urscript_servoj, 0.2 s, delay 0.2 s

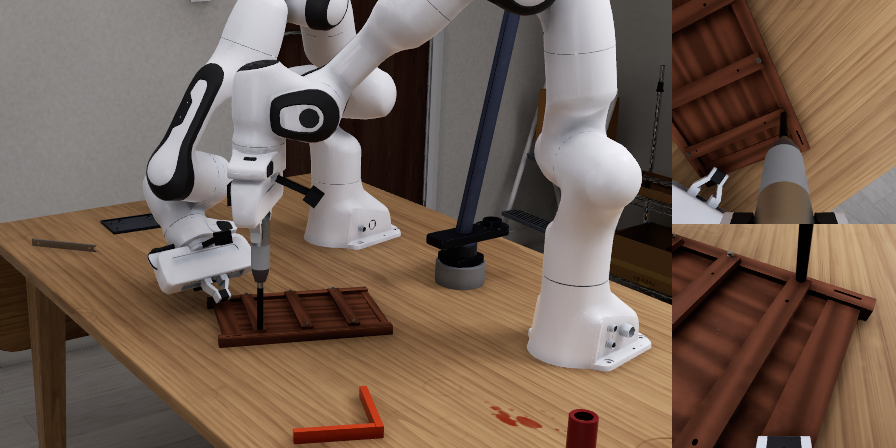R joints 42 31 -23 133 95 58 24, 487 -107 38, -7 77 -63, 100 9 0, 0. L joints 23 8 14 129 -3 43 -6, 490 41 205, -1 0 -100, 71 71 0, 32. Camera 1359 1529 774, -54 -78 -31, -83 56 2
servoj([0.7278, 0.5472, -0.3931, 2.3156, 1.6533, 1.0192, 0.4224]) # right
rq_move(255) # right
servoj([0.4014, 0.1403, 0.2372, 2.2506, -0.0522, 0.7574, -0.1122]) # left
rq_move(153) # left

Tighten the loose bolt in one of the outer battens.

servoj([0.4012, 0.1460, 0.2370, 2.2521, -0.0519, 0.7562, -0.1132]) # left
rq_move(254) # left
